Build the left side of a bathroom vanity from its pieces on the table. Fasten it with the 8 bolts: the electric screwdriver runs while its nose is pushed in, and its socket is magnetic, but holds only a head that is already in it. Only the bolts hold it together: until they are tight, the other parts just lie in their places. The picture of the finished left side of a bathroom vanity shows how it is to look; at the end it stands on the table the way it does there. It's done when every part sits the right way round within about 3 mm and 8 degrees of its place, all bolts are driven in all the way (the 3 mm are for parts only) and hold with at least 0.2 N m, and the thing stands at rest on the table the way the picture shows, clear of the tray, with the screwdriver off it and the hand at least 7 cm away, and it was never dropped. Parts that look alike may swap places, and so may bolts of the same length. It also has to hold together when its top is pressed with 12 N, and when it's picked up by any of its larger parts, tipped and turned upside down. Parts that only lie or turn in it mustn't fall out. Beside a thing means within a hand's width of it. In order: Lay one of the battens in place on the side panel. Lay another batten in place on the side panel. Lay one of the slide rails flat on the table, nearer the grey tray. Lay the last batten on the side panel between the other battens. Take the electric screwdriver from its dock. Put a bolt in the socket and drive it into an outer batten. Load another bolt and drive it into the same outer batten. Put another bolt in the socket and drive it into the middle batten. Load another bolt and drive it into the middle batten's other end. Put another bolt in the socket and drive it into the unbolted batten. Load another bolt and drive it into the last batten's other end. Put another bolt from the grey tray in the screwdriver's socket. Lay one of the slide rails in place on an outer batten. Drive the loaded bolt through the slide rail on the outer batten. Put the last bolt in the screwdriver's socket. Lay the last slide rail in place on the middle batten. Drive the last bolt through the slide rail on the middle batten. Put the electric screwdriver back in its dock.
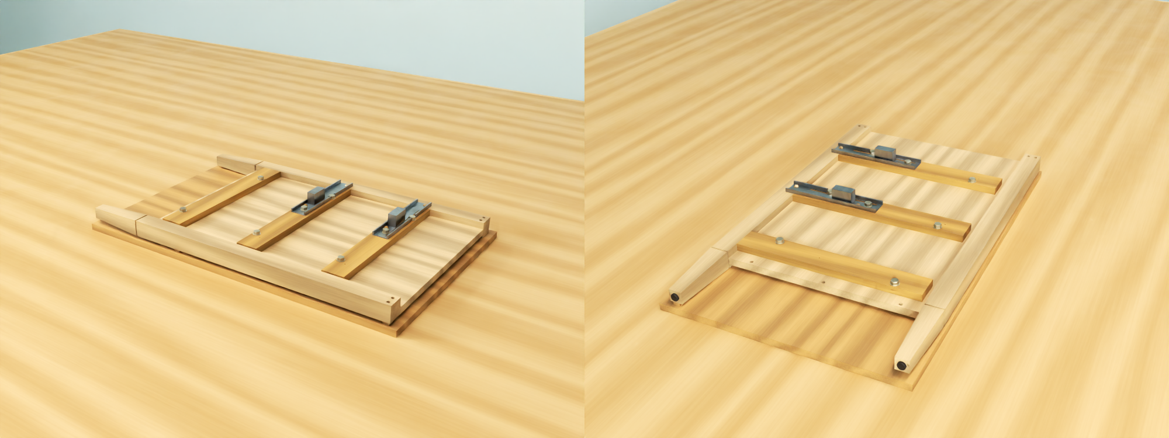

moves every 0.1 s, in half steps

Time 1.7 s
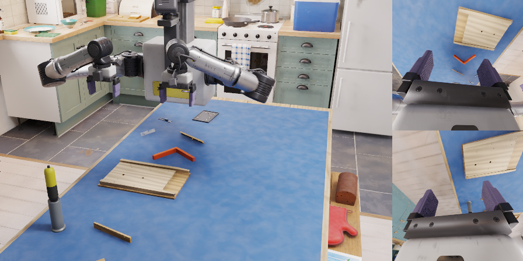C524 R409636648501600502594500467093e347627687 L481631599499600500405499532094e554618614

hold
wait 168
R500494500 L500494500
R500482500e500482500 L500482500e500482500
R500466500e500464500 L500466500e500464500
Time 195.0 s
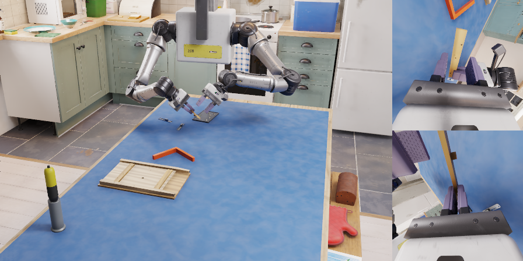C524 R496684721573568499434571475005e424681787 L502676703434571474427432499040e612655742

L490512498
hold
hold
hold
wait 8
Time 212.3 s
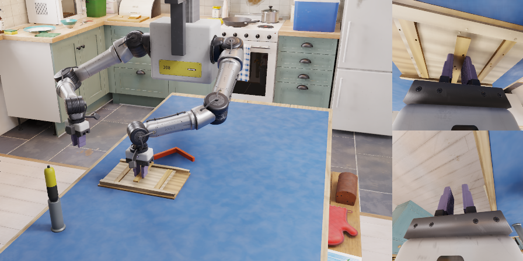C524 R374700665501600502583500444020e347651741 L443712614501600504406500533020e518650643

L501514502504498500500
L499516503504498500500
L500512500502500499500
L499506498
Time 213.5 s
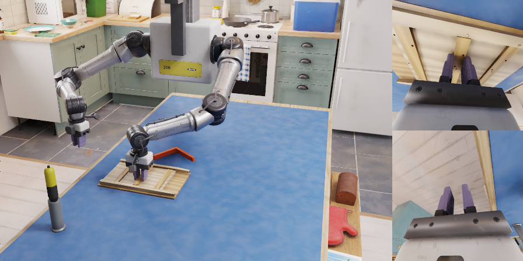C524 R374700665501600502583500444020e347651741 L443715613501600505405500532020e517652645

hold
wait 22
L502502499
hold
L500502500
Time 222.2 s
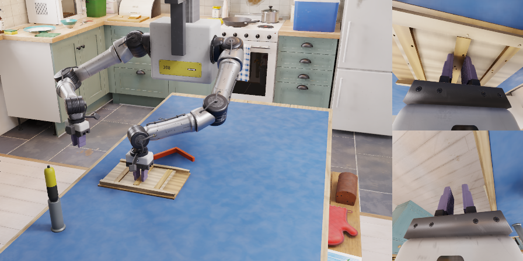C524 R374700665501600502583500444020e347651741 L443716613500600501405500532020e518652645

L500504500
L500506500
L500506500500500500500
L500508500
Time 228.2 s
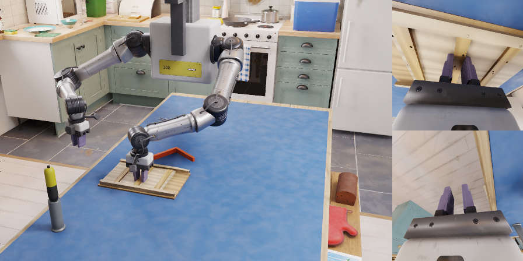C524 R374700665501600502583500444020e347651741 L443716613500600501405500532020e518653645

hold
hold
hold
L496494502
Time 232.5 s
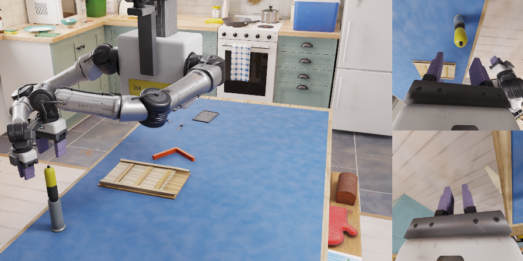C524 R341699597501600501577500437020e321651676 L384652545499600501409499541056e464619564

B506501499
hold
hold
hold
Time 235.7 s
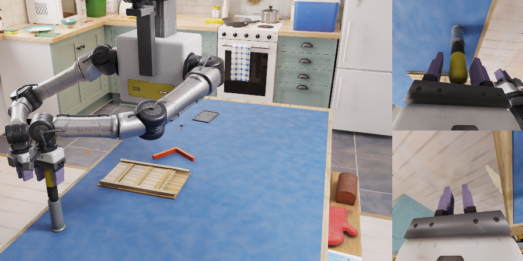C524 R341700596501600502577500437020e321651674 L381675542499600501409499541056e461630565

hold
hold
hold
hold
L500500500
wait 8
L500500500500500500460
L500500500500500500460
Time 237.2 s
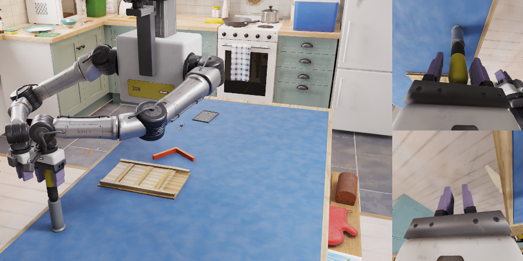C524 R341700596501600501577500437020e321651674 L381676542499600501409499541056e461631565

L500500500500500500460
L500500500500500500460
L500500500500500500460
L500500500500500500466
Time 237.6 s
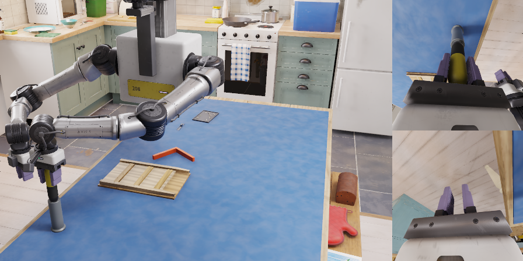C524 R341700596501600501577500437020e321651674 L381676542499600501409499541032e461631565

R500500500500500500523
R500494500 L500490500
R500484500 L500474500
R500470500 L499446498
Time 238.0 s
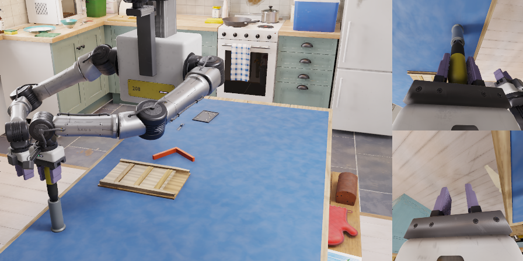C524 R341698596501600501577500437031e320651674 L382674542499600501409499541032e461630565

R500458500 L501420497e501454491
R499454498 L501402497
R499456498 L501394497
R500466500 L508400499
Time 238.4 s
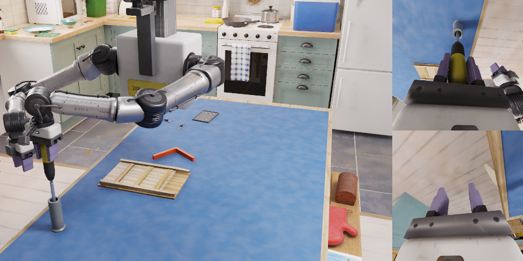C524 R341688596501600501577500437043e319647674 L382651541499600501409499541032e461619564

R500478500 L521412498
R502488499 L551446491e553466466
L581482487e593472449
Re500502500 L602506484e614490447
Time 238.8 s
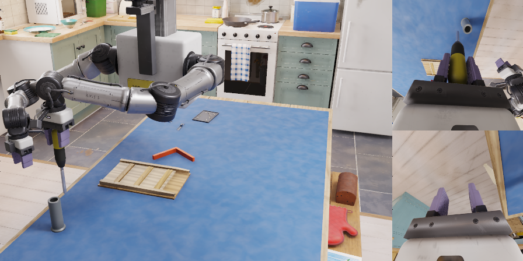C524 R341685596501600501577500437043e319645674 L395642539499600500409499541032e472611557

L608514488e616502455
L608516488e614498466
R497498499e500502500 L606510487
L605514486e606506483
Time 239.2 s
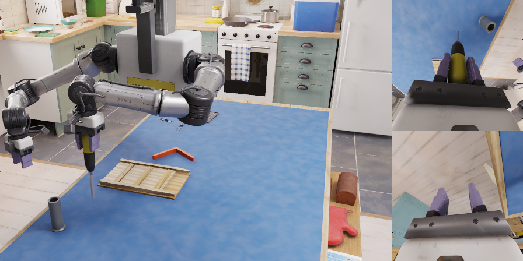C524 R340686596501600501577500437043e319645674 L418645537499600500409499541032e497611549

Re497510499 L606516489
L604508488e604504494
L604516488
L606508487
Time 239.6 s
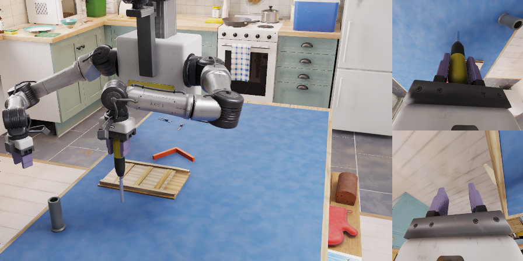C524 R341686596501600501577500437043e319647674 L438647535499600501409499541032e519613548

L605514486
L603516486
L603512486
L603510486e591500530
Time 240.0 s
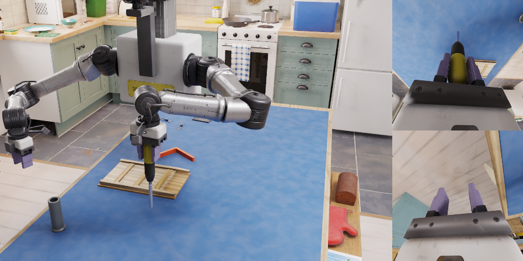C524 R341685596501600501577500437043e319647674 L464650531499600501409499541032e541616552

L603512486
L601514487
L605514490
L604508488
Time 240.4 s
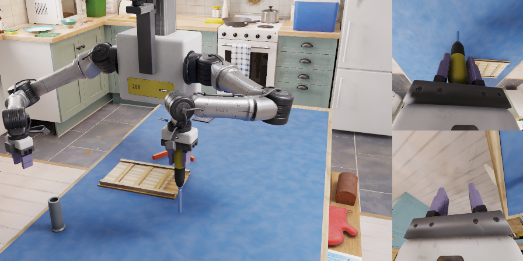C524 R341686596501600502577500437043e319646674 L487653529499600501409499541032e560616560

L603510486
L593510488
L581508491
L561506491
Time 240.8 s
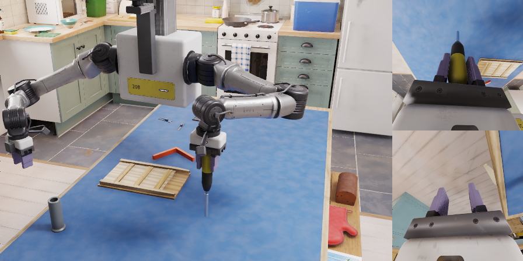C524 R341685596501600501577500437043e319646674 L506656526499600501409499541032e574616570

L541504493
L520500496
hold
hold
L500498500
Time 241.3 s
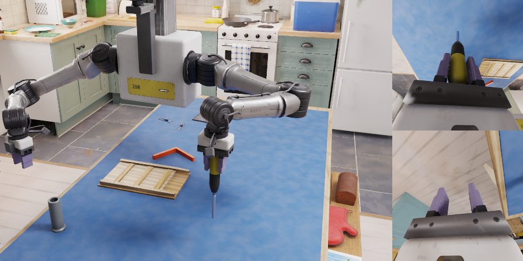C524 R341685596501600502577500437043e319646674 L510656526499600501409499541032e577616573

hold
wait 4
B497499500
B493499501
B487499501
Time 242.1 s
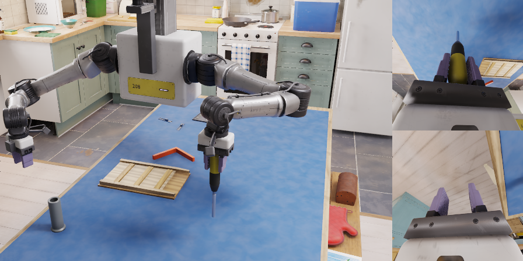C524 R341685598501600501577500437043e319646675 L510656527499600501409499541032e578616575

B482499502
B478498502
B474497503
B469498503
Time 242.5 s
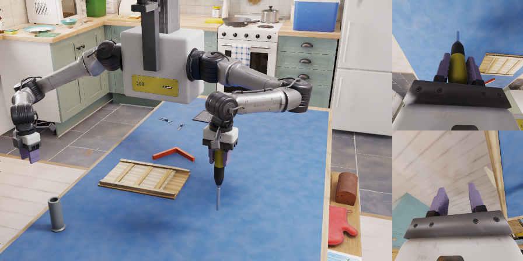C524 R345685607501600501578500437043e322646683 L514656538499600501408499540032e581616584

B464498504
B460496504
B456496504
B452497504
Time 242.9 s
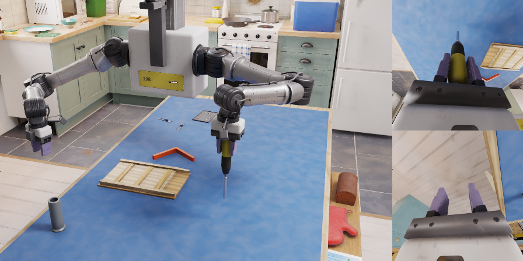C524 R350685620501600502579500438043e328646698 L521656553499600501408499539032e588616602

B449497505
L502498499 B445496506
B442496506
B439497506
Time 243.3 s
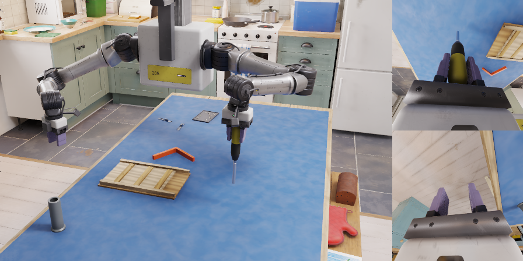C524 R359685641501600502580500439043e335646718 L531656576499600501407499538032e597616627

B436497506
B434497507
B432497507
B430497507
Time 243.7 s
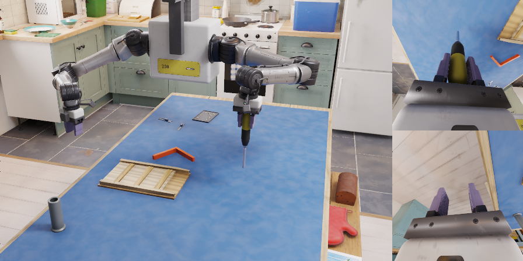C524 R370685666501600502581500441043e344646743 L543656605499600500407499536032e607616657

B428498507
B427498507
B426498507
B426499507
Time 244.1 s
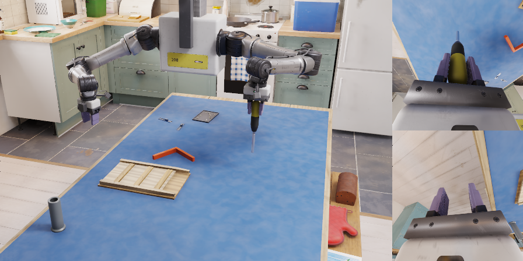C524 R382685694501600502582500443043e354646770 L556656637499600501406499534032e619616690

B426499508
R502500499 B426500508
B426501507
B427500507
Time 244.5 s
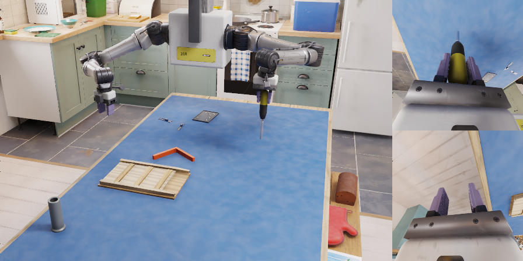C524 R396685726501600502583500445043e365646798 L571656673499600500405499531032e632616724

B428500507
B429501507
B431502507
B434502507
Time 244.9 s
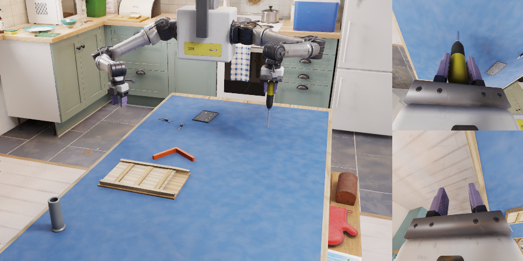C524 R407686753501600502585500447043e374646824 L583656704499600501404499529032e643616756

B436502506
B438503506
B441503506
B444502506
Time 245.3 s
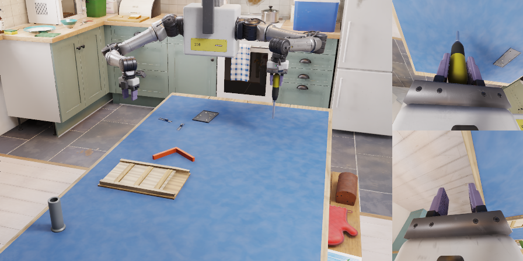C524 R417686776501600502586500448043e383646848 L594656731499600500404499527032e653616784

B448503505
B452503505
B455502504
B459503504
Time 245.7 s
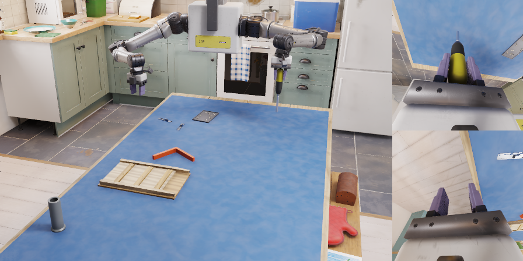C524 R424685795501600502586500450043e390646866 L602656752499600500403499526032e661616807

B464503504
B469502503
B473502502
B477502502
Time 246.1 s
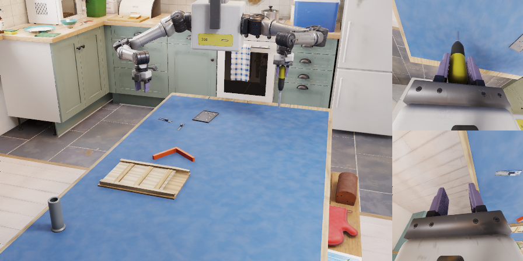C524 R429685806501600502587500450043e395646878 L608656765499600500403499525032e666616822

B482501502
B487501502
B492501501
B496500500
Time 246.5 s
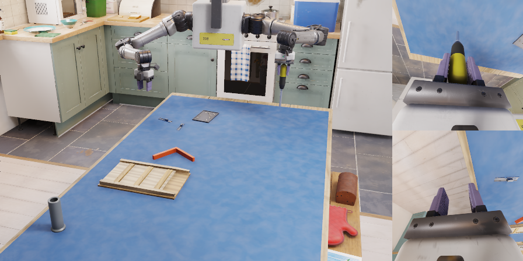C524 R432686811501600502587500451043e397646884 L610656770499600500403499525032e668616828

hold
hold
hold
hold
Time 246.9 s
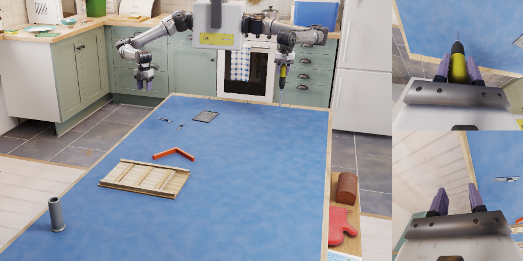C524 R431685811501600502587500451043e397646884 L610656770499600500403499525032e668616828

hold
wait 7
R502500499
R511500495
R527500491
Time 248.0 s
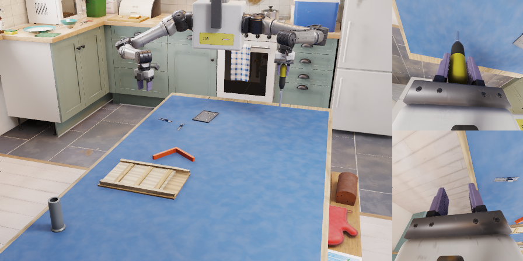C524 R432685811501600502587500451043e397646883 L610656770499600500403499525032e668616828

R552500484
R572500480
R587500476
R595500472
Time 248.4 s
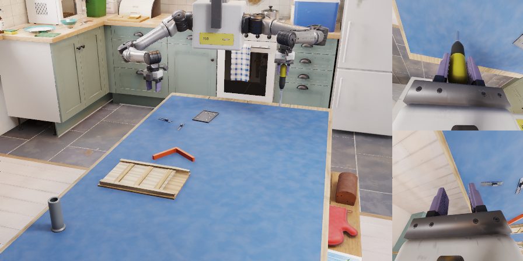C524 R447685806501600502587500451043e403650874 L610656770499600500403499525032e668616828

R598500471
R599500473e548506434
R598500471
R596498470e551496432
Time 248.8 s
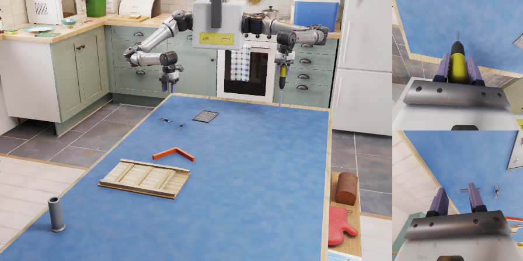C524 R468685800501600502587500451043e414653859 L610656770499600500403499525032e668616828

R598498471e553488431
R598498469
R598500469
R599502473
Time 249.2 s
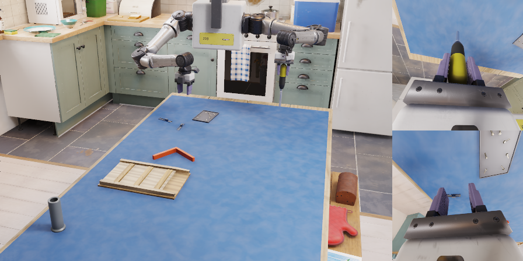C524 R489685793501600502587500451043e428652845 L610656770499600500403499525032e668616828

R599502473
R595500472
R583498475
R570498481
